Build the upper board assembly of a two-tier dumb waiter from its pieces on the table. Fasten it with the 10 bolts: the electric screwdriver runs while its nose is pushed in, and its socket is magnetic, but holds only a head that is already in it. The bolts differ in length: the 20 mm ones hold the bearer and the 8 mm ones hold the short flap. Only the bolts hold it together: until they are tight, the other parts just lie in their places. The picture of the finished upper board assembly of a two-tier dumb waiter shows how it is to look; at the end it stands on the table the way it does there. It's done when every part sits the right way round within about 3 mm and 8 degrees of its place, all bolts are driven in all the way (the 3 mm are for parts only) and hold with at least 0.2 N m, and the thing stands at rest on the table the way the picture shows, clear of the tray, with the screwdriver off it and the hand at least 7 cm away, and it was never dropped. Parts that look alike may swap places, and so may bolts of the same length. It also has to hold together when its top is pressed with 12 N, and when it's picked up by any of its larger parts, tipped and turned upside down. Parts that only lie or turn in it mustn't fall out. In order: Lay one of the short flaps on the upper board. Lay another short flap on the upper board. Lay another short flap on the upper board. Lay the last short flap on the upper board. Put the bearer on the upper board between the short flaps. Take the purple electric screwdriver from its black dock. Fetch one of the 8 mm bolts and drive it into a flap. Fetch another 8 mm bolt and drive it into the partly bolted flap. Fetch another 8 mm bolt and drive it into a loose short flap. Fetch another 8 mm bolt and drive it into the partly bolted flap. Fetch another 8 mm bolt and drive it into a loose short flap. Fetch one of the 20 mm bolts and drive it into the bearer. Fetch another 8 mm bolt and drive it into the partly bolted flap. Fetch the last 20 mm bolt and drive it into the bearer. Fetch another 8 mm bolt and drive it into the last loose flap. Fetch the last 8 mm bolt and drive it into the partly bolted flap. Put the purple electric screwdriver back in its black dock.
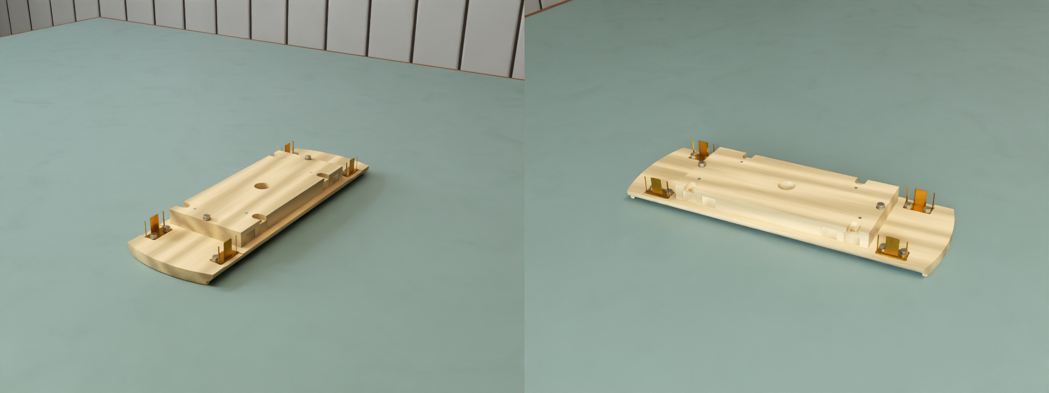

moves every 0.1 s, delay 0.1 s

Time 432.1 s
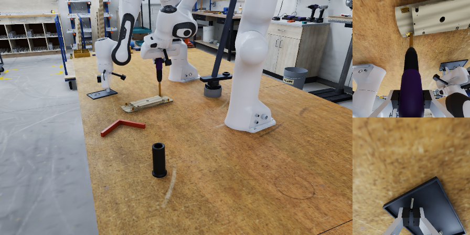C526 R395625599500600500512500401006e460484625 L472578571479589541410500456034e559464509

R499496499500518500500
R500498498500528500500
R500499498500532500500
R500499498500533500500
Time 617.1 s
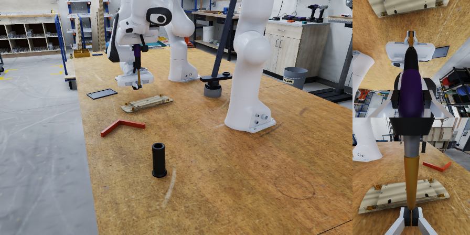C526 R446610568540525412409500459002e454483635 L445561569478588543411500455035e551465507

L501498500
L500498500
hold
hold
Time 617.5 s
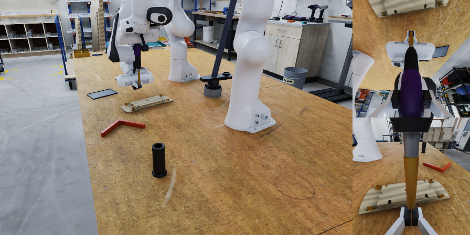C526 R446609567540525412409499459001e454482635 L446560569478588543411500455035e552465507

hold
hold
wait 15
R500500500500501500515
R500500500500501500513
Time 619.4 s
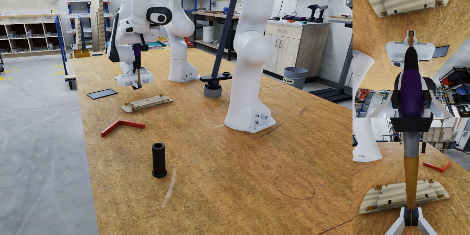C526 R446609568539525411409499459001e454482636 L446560569478588543411500455035e552465507

R500500500500500500500
hold
hold
hold
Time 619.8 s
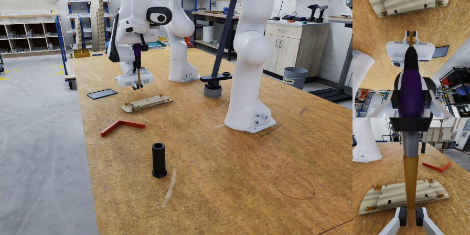C526 R446609568539525411409500459014e454482636 L446560569478588543411500455035e552465507

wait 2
R500500501
R499501503
R497501506 L501498500
R494501511e499500501
R491500515 L503498499
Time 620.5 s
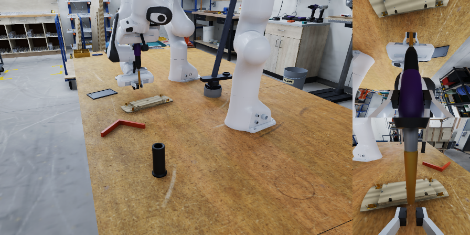C526 R445610570539525411409500459014e454482636 L446560569478588543411500455035e552465507

R489499517501499502500 L509501497
R485499516502498507500 L518504495
R480499513503496513500 L527509492
R473499509505494519504 L534512489
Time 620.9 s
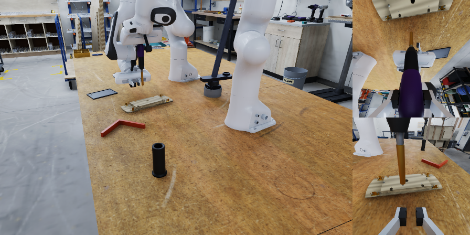C526 R438610577539531413410491457014e455481639 L453562567478588543411500455035e558464507

R467500505507490526500 L538514487
R464501503509487531500 L541515488
R462502503511485532500 L543516487
R462503502511483531500 L541516488
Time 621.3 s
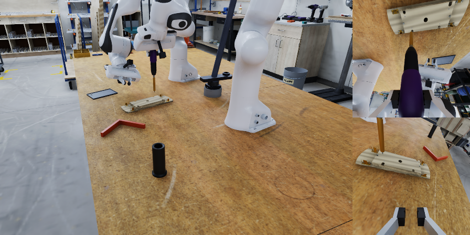C526 R423610580535557426430463439018e459477639 L470569561478587543411499455035e571463505

R461504502512481530500 L534514490
R461505503512480529500 L523511494
R461506502513478528500 L513507497
R461508503514476526500 L506503498
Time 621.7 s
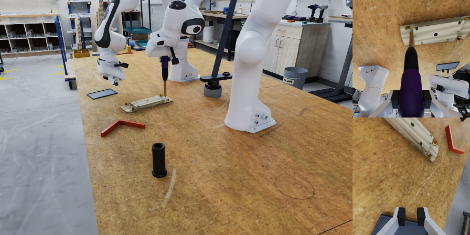C526 R406612581525581448472455416018e460479635 L481574558478588543411500455035e578464503

R459508502515475523500
R459508503515475521500
R461508503515474519500 L500500500
R463509504515475516500
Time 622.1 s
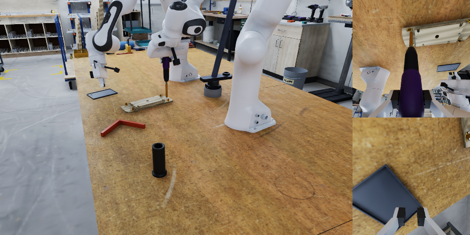C526 R389615583513596475520473406018e457484628 L481574558478588543411500455035e578464503

R466511505516476514500
R470511505514478511500e498518477
R478511503511484508500
R486510501507490505500
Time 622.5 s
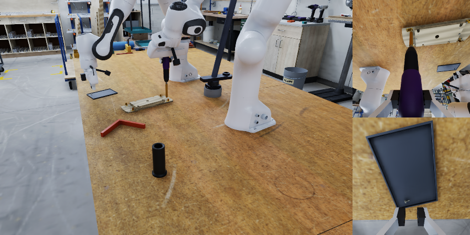C526 R376619585502600497551497414018e456491620 L481574558478588543411500455035e578464503

R494508499503496503500
R498505499
hold
R500501500500500500500
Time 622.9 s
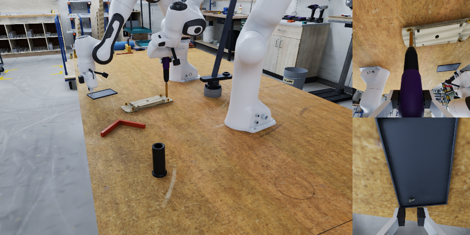C526 R374621585500600500554500416018e455493618 L481574558478588543411500455035e578464503

hold
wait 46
R502502501 L500500500
R504505502 L499502500
R504508502500499500500 L499504500
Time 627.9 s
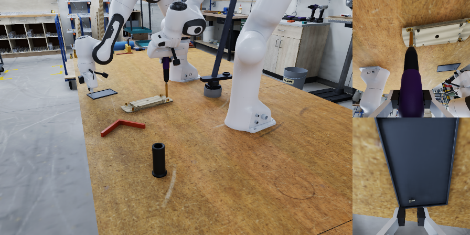C526 R375622585500600500554500416018e455493618 L481574558478588543411500455035e577464503

R502509502 L499505500
R501507501 L499504500
R500505501 L500504499
R500504500 L500503499
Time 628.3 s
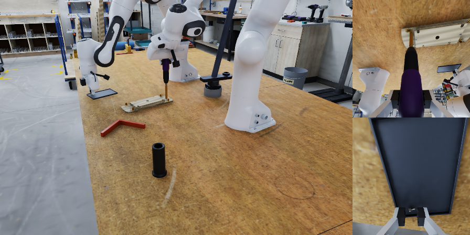C526 R376625586500600500555500416018e454495617 L481576558478588543411500455035e575464504

R500504500 L500502499
R500503499
R500502500 L499500499
L499500499
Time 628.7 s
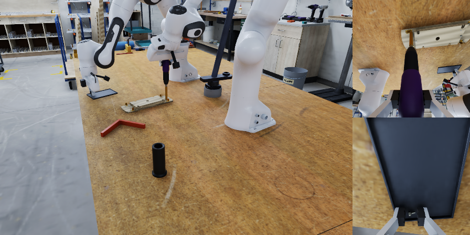C526 R376627586500600500555500416018e453496617 L481578557478588543411500455035e574463504

L501500499
hold
R500500500500500500489 L501499502
L500499502
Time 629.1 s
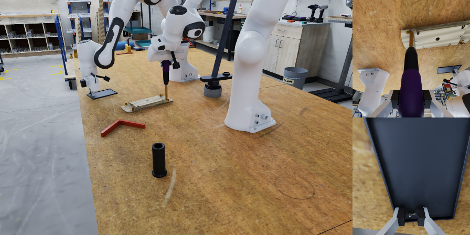C526 R376627586500600500555500416018e453496617 L481578557478588543411500455035e574463504

L499499501
L498500499
L499501498
hold
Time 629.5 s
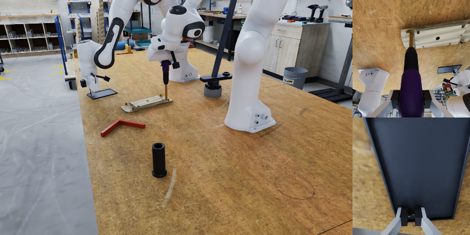C526 R376627586500600500555500416011e453496617 L481578558478588543411500455035e573463504

L501500500
R500498500
R500496499
R501494499
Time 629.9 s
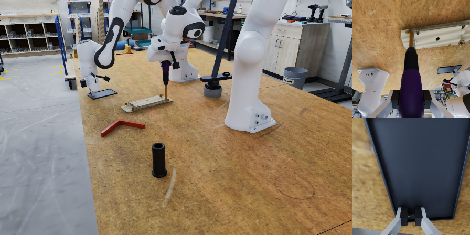C526 R376626586500600500555500416011e453495617 L481578557478588543411500455035e573463504

R503494500
R508497500
R513500499
R511502499
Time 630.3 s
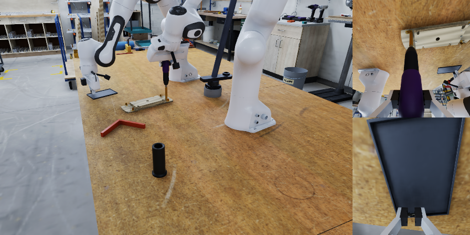C526 R378625586500600500555500416011e455493618 L481578557478588543411500455035e573463504

R505503500
R502505501
hold
R500502500
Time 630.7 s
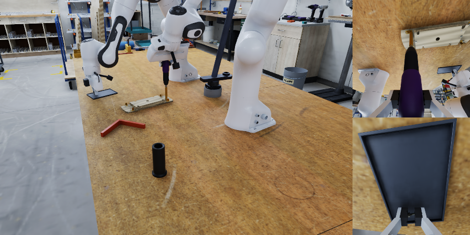C526 R381626586500600500555500416011e456493617 L481578557478588543411500455035e573463504

R499501500
hold
R500501499
hold
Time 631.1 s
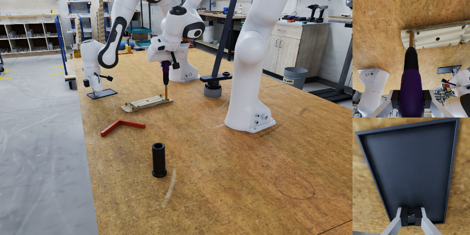C526 R380627585500600500555500416011e455494617 L481578557478588543411500455035e573463504

R500500500500500500515
R499499500500500500511
hold
hold
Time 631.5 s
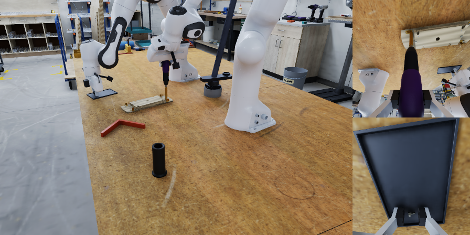C526 R380627585500600500555500416026e455494617 L481578557478588543411500455035e573463504

hold
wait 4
R501498500
R501495500
R500493499500494500500
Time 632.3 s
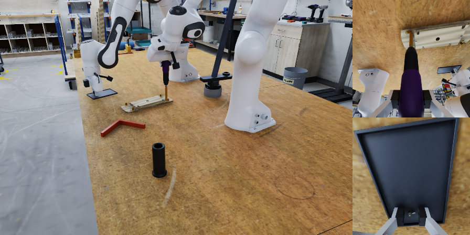C526 R381626585500600500555500416022e456493617 L481578557478588543411500455035e573463504

R500493499500487500487
R500495498500477500500
R500496498500468500500
R500497497500466500500
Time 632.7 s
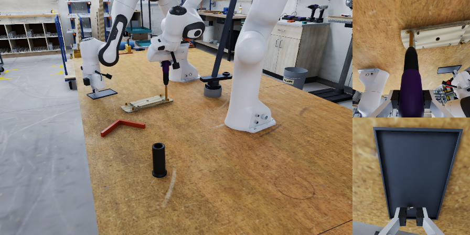C526 R380624585500600500575500434007e455491620 L481578557478588543411500455035e573463504

R500498497500467500500
R500499498500467500500
R500499498500467500500
R500498498499466500500
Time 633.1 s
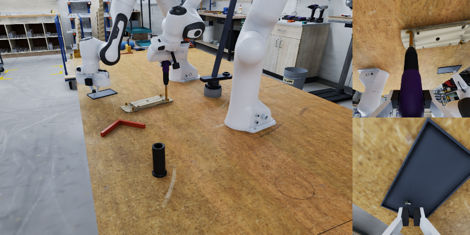C526 R381623584500600501598501480007e452491624 L481578557478588543411500455035e573463504

R500498497499465500500
R499498498500466500500e496499506
R500498498500467499500
R500498498500473499500
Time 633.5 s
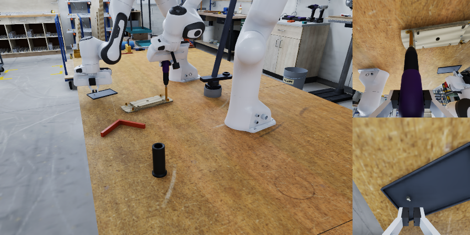C526 R381622582500600501595500532007e450490627 L481578557478588543411500455035e573463504

R500499499500481500500
R501500499500489500500
hold
hold
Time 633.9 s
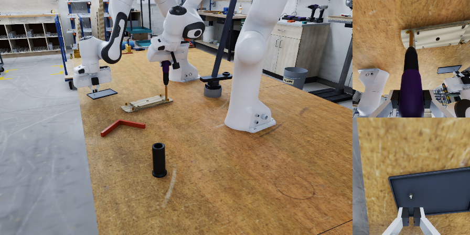C526 R381622582500600501583499555007e449490629 L481578557478588543411500455035e573463504

hold
hold
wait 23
R500501500
R500504500499499500500 L500500500
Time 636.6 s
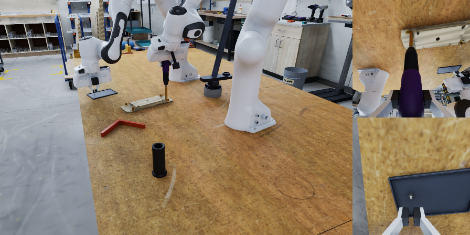C526 R381622582500600501584499555007e449490629 L481578557478588543411500455035e573463504

R500507500
R500509500500499500500 L500500501
R500508499 L499500501
R500506501 L499500500
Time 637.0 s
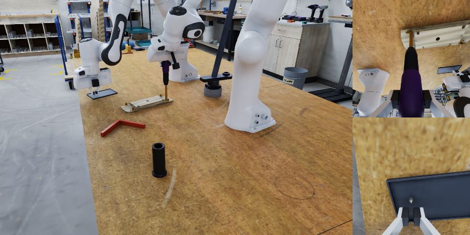C526 R381625582500600500583500556007e448492628 L481579558478588543411500455035e572463504

R500504501 L500499498
R499503499 L501499498
R500503499 L502500499
hold
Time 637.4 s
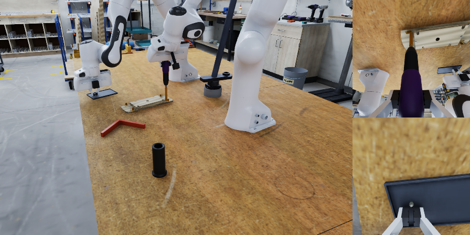C526 R380627582500600500583500556007e447493628 L481579557478588543411500455035e573463504

R500501500 L501500500
L501501501
R500501500 L500501502
L499501502
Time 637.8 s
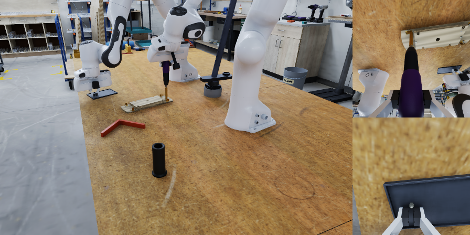C526 R380627582500600500583500556007e447493627 L481579557478588542411499455035e573463504

L499501502
L499500501
R500500500500500500493
L500500499
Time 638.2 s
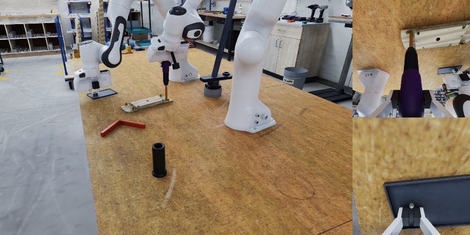C526 R381627582500600500583500556006e447493627 L481579558479588542411500455035e572463505

L501500499
hold
hold
hold
hold
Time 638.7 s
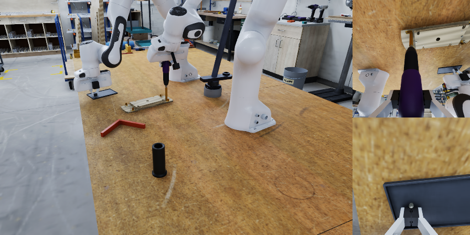C526 R381627582500600500583500556002e447493627 L481579558478588543411500455035e572463504

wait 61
R500499500
R500497500
R500494500
R500492501
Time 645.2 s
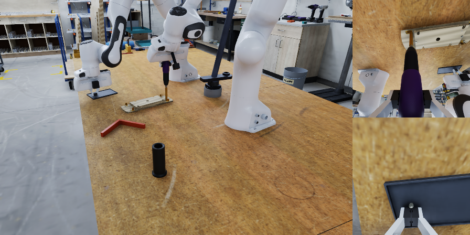C526 R381626582500600500583500556002e447493628 L481579558478588543411500455035e572463504

R501488500500501500500
R502484499500502499500
R508483497499507498500
R514485495498513496500
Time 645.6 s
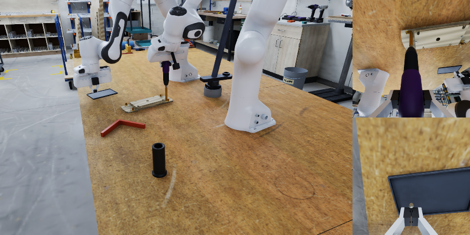C526 R382620582501600500586499552002e450489630 L481579558478588543411500455035e572463504

R523489493497520493500
R529491492496525491500
R534491491497529489500
R536490491497531488500
